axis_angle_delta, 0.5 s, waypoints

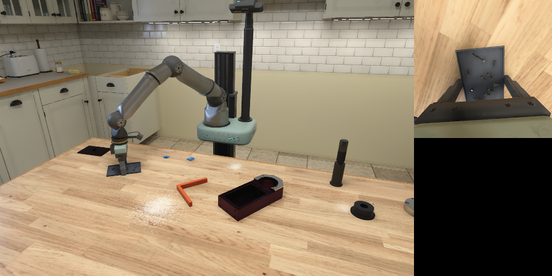R 615 -255 13, 0 0 -100, 83 55 0, 96. Base. Camera 1517 486 608, -87 -32 -38, -34 94 -2

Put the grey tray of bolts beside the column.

position: -0.2 0.7 1.5; rotation: 0.02 0.02 1.00 0.8; gripper: 8.6
